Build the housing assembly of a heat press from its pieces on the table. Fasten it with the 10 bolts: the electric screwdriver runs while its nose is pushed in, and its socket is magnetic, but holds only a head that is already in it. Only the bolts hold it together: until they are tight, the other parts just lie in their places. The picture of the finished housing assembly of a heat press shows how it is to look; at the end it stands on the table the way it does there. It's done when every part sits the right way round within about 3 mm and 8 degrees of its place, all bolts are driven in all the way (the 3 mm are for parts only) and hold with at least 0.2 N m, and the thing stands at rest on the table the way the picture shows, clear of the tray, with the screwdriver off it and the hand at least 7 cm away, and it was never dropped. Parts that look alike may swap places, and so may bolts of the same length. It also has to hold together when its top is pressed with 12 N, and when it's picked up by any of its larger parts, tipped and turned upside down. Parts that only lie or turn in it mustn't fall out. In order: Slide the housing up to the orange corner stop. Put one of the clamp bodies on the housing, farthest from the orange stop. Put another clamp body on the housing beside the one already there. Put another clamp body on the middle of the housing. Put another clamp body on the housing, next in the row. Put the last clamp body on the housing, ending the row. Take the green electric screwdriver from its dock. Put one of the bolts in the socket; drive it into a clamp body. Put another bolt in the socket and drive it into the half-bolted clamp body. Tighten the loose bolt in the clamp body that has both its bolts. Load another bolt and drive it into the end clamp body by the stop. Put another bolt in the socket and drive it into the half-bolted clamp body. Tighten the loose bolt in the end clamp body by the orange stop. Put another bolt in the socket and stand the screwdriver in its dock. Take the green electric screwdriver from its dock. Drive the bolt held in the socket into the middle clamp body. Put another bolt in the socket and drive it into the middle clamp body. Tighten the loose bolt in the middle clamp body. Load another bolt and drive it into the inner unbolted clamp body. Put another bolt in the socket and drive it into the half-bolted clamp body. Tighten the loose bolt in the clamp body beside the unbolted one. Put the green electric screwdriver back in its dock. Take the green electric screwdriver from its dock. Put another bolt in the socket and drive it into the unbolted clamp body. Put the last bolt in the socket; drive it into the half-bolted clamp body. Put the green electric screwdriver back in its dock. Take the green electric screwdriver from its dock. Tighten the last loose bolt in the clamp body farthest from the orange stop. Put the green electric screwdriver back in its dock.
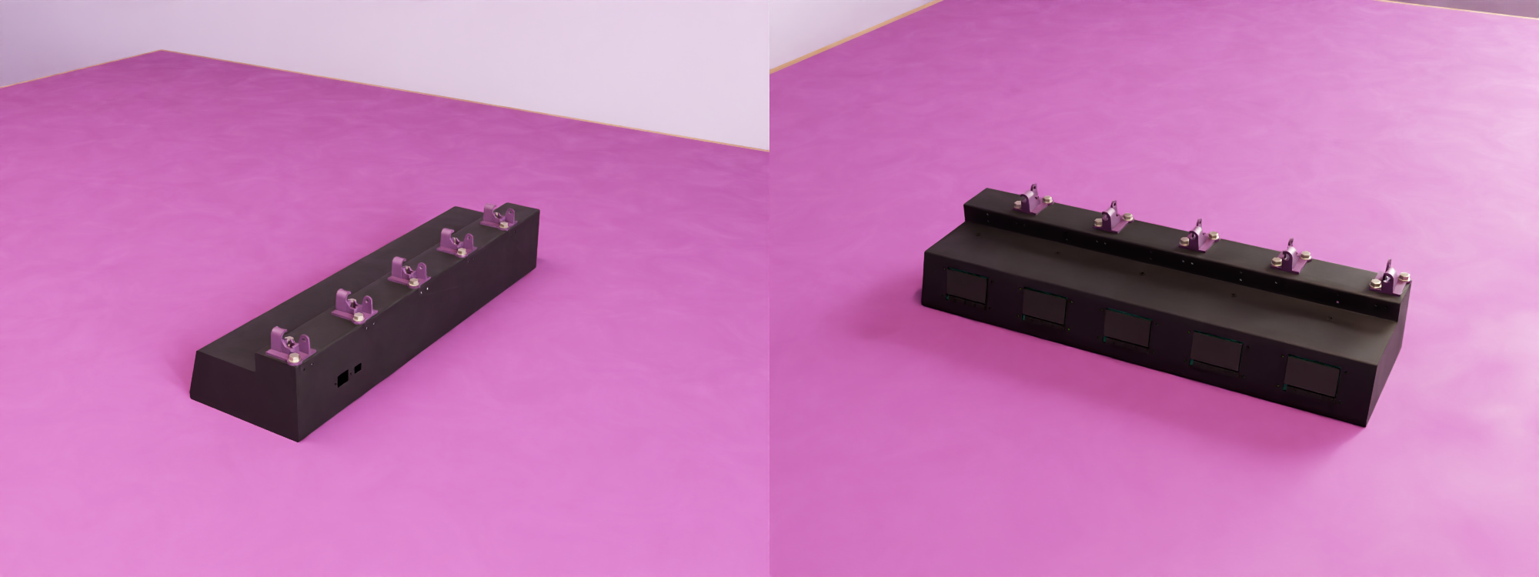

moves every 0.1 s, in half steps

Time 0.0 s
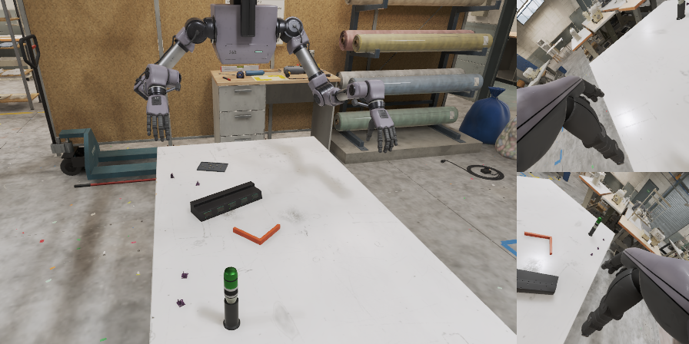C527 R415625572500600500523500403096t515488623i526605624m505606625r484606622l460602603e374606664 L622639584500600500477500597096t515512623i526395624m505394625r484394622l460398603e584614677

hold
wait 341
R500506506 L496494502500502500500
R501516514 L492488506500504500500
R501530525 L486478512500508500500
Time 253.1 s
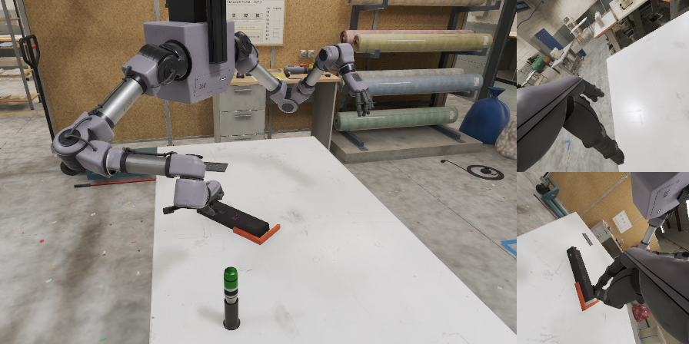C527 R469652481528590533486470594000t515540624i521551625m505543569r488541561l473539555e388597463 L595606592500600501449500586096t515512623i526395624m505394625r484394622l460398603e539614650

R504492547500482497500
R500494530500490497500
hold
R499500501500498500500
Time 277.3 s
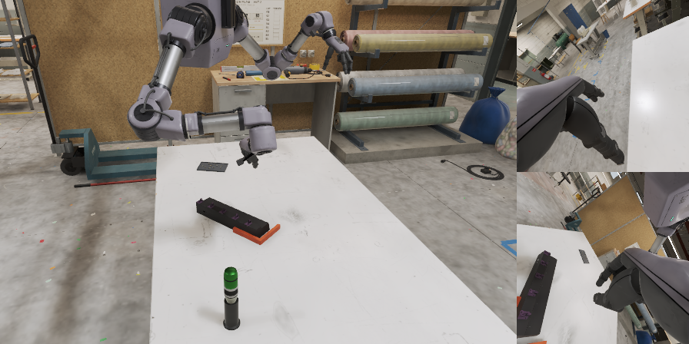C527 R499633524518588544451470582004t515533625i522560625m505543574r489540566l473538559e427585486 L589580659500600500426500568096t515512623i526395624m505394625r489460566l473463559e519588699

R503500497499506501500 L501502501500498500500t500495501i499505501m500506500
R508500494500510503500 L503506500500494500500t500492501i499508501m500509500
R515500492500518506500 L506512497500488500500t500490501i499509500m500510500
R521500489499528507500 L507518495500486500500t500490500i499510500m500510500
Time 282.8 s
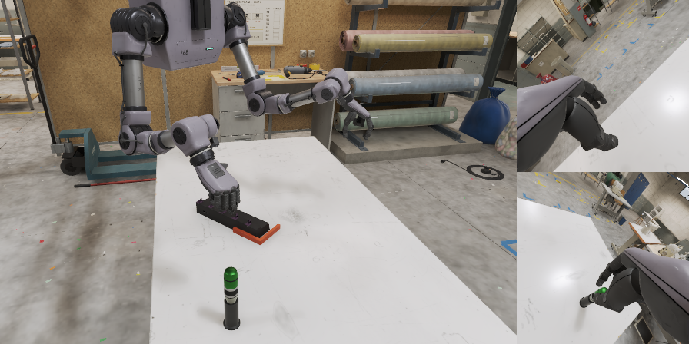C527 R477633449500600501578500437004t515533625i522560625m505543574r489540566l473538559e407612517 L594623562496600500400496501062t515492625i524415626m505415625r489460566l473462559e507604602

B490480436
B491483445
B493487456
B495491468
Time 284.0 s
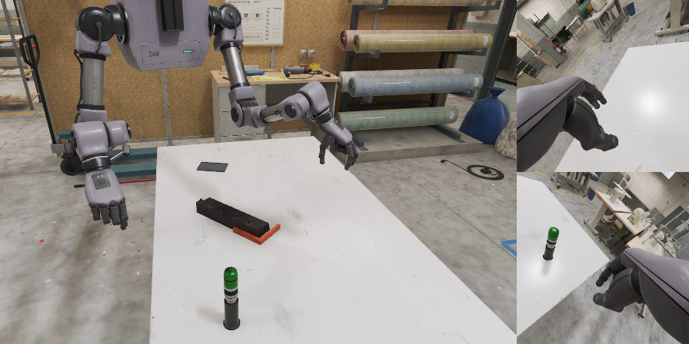C527 R413633432500600500552500415004t515533625i522560625m505543574r489540566l473538559e369612521 L561623500496600502406496534062t515492625i524415626m505415625r489460566l473462559e492604567

B504474429
B504473424
B503473425
B503474427
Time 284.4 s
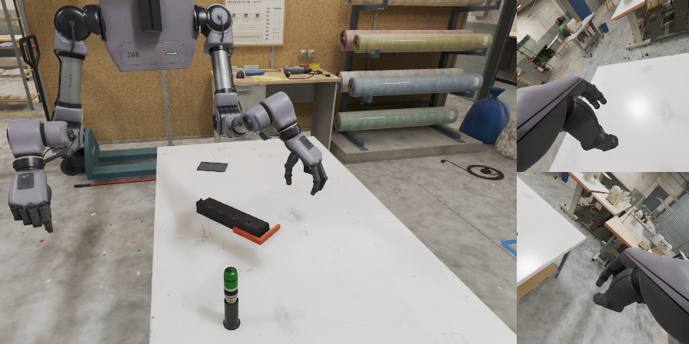C527 R370633430500600500532500405004t515533625i522560625m505543574r489540566l473538559e348612526 L530623463497600503416496554062t515492625i524415626m505415625r489460566l473462559e478604544

B504475430
B504477435
B503481446
B502484455
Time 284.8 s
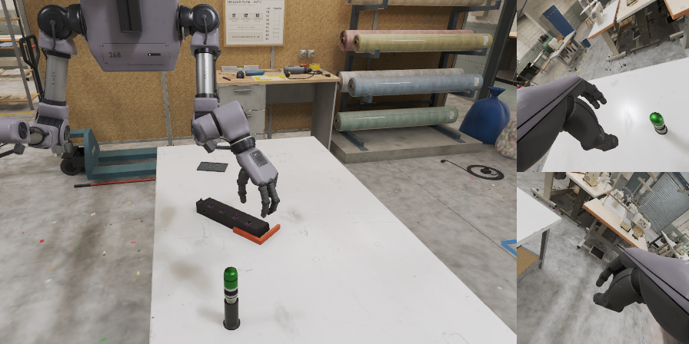C527 R335633435500600500514500401004t515533625i522560625m505543574r489540566l473538559e330612535 L498623438497600503428496569062t515492625i524415626m505415625r489460566l473462559e461604527

B502489468
B501494481
R503500500
hold
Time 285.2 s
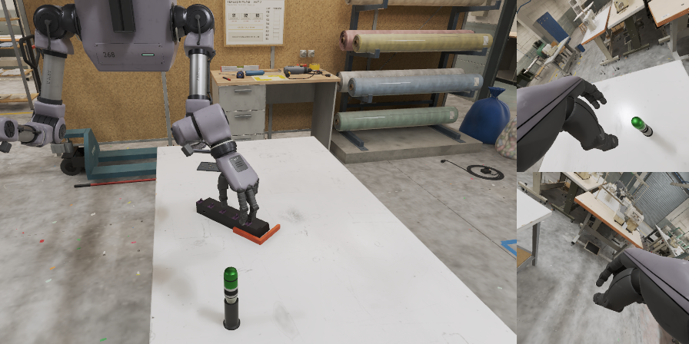C527 R327633438500600500509500400004t515533625i522560625m505543574r489540566l473538559e325612538 L490623433497600503431496572062t515492625i524415626m505415625r489460566l473462559e455604522

hold
hold
hold
hold
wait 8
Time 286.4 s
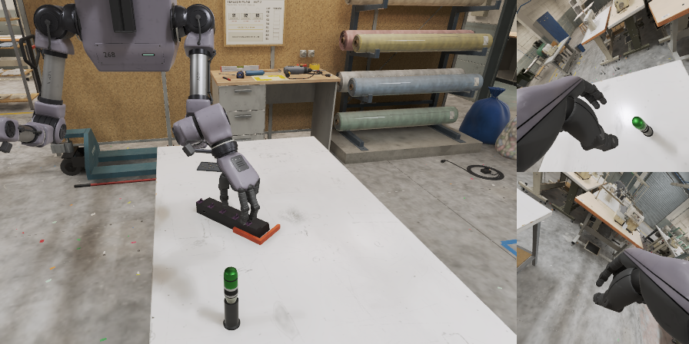C527 R327633438500600500509500400004t515533625i522560625m505543574r489540566l473538559e325612538 L490623433497600503431496572062t515492625i524415626m505415625r489460566l473462559e455604523

R500508500 L500508500
R500520500e500520500 L500520500e500522500
R500536500e499540499 L500536500e501540499
R500548500e499554499 L500548500e500554497
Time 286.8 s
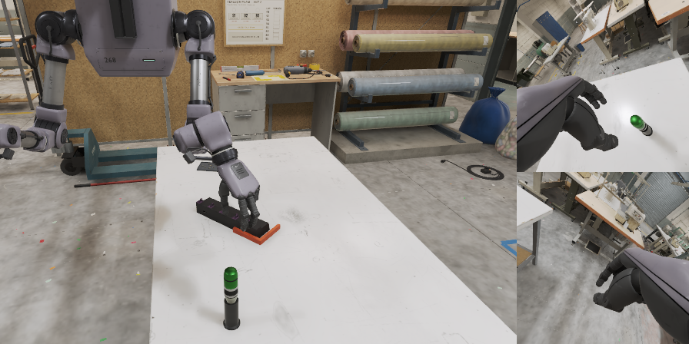C527 R327639438500600501509500400004t515533625i522560625m505543574r489540566l473538559e325616538 L490629433497600503431496572062t515492625i524415626m505415625r489460566l473462559e455608523

R500554500e499558499 L500554500e500558500
R500562500e499566499 L500562500e500566500
R500564500e500574497 L500564503e500572497
R500558500e497576494 L500558500e500574494
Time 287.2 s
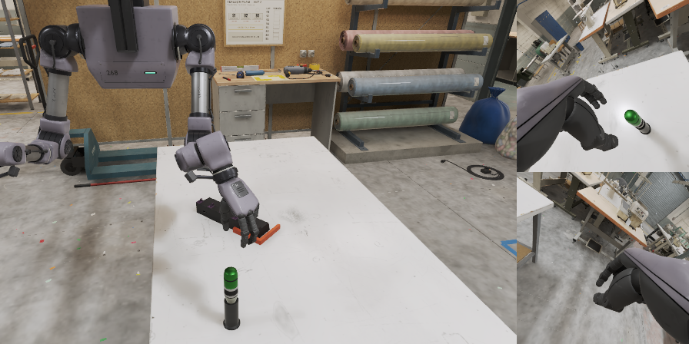C527 R327653438500600501509501400004t515533625i522560625m505543574r489540566l473538559e326626539 L490642434497600503431496572062t515492625i524415626m505415625r489460566l473462559e455619524

R500550500e495574493 L500552500e500572492
R500538500e495566493 L500538500e501564490
R500524500e494552492 L500522500e499550489
Re495532493 Le501530490
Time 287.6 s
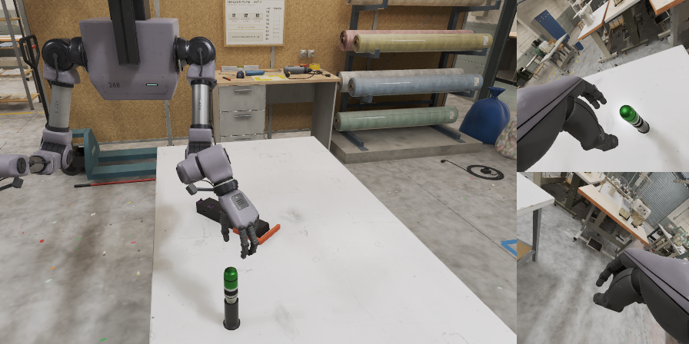C527 R327660438500600500509500400004t515533625i522560625m505543574r489540566l473538559e325636539 L490650434497600503431496572062t515492625i524415626m505415625r489460566l473462559e455629523

hold
R500498500
L500502500
L500504500
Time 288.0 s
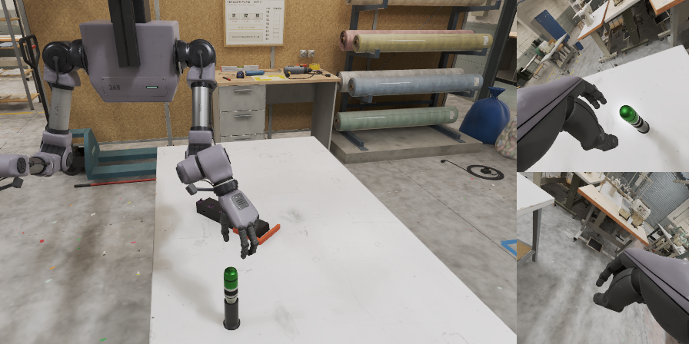C527 R327659438500600500509500400004t515533625i522560625m505543574r489540566l473538559e325638538 L490649433497600503431496572062t515492625i524415626m505415625r489460566l473462559e455630523

hold
hold
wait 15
L499502499
L495508490
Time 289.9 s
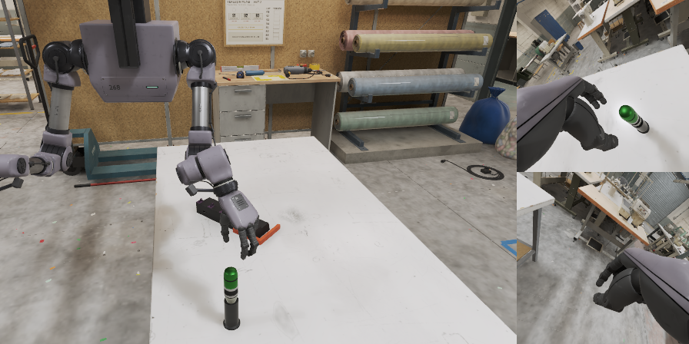C527 R327660438500600500509500400004t515533625i522560625m505543574r489540566l473538559e325638538 L490650433497600503431496572062t515492625i524415626m505415625r489460566l473462559e455630523

L492518482499500499500
L490536472
L487552467499502499500
L489560471
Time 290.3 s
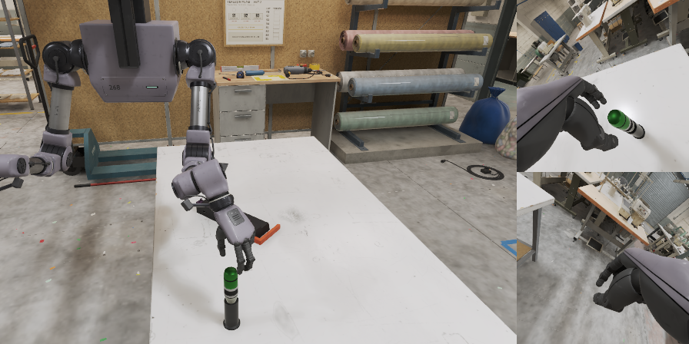C527 R327660438500600500509500400004t515533625i522560625m505543574r489540566l473538559e325638538 L487659427498600503432497573062t515492625i524415626m505415625r489460566l473462559e453629521

L490564481500500497500
L494564492499500499500
L497562500
L500554503499500499500
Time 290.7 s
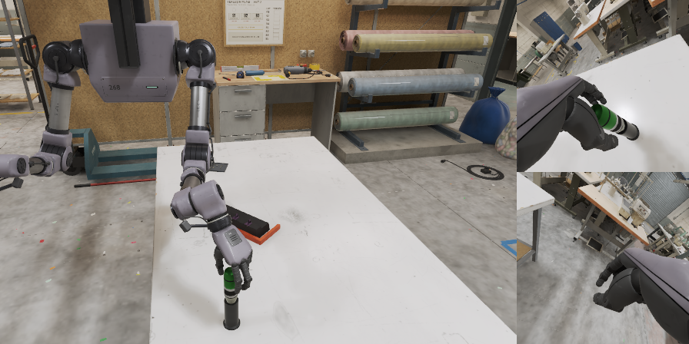C527 R327660438500600500509500400004t515533625i522560625m505543574r489540566l473538559e325638538 L487672425499600503432497573062t515492625i524415626m505415625r489460566l473462559e453630521

L500546500
L500536497
L501524499
L503510500
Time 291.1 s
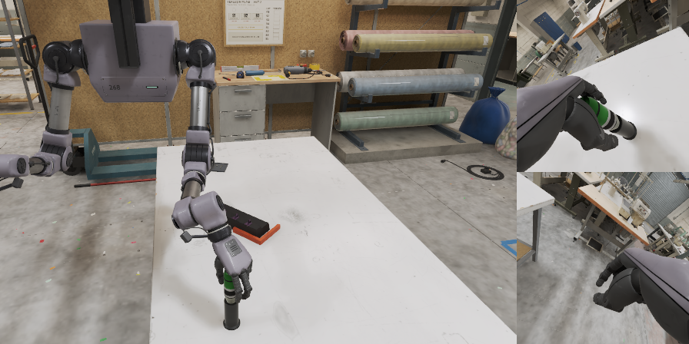C527 R327660438500600500509500400004t515533625i522560625m505543574r489540566l473538559e325638538 L487679425499600502432498573062t515492625i524415626m505415625r489460566l473462559e453630522

hold
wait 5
L500502500
L500504500
L500504500
